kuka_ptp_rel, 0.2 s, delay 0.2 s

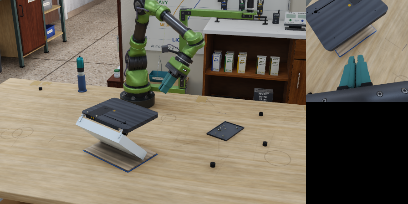R joints -31 20 24 95 -73 102 -95, 339 214 227, 31 -50 -81, -80 -60 6, 6. Camera 1824 575 840, -88 -24 -40, -26 97 -1

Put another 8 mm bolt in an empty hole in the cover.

PTP_REL {A1 2.00, A2 -0.75, A3 -3.11, A4 3.63, A5 -5.27, A6 -3.17, A7 2.18}
GRIP(0.1)
